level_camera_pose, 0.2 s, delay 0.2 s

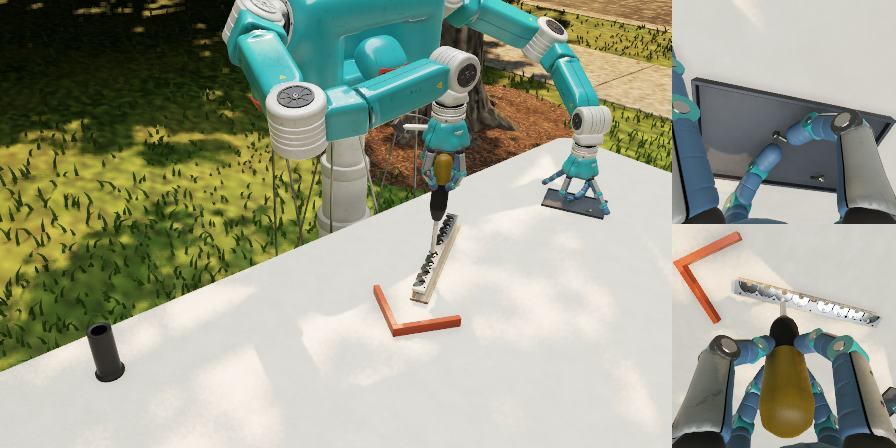R 202 511 977, 1 100 1, 80 -1 60, 26, tips 0 -19 123, 21 0 122, 0 21 123, -19 0 123. L 609 729 1290, 1 100 -3, 86 0 50, 11, tips 0 12 111, 96 0 109, 0 -12 111, -96 0 108. Base. Camera 734, 0 53 85, 100 0 0
R551628494501600501580499560026t500500500i500500500m500500500r500500500 L652682573501600497586500550011t500500500i500500500m500500500r500500500 B500500500

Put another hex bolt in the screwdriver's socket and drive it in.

R551628494501600501580499560011t499524486i468495479m499466477r533496477 L652683572501600497586500550011
